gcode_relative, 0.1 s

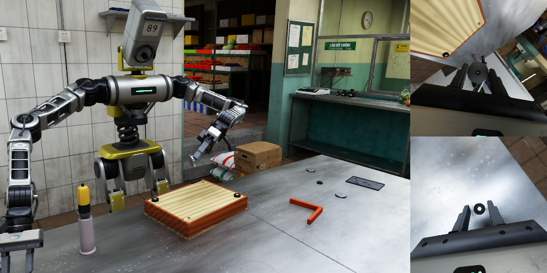R 537 -575 21, 47 -18 -86, -37 -93 0, 39. L 483 9 222, 18 -81 -56, 68 -31 66, 47. Base. Camera 1377 -626 587, -77 58 -25, 60 80 2

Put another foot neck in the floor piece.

T2 G91 G1 X0.0 Y0.0 Z0.0 A0.0 B0.0 C0.0 S37.0
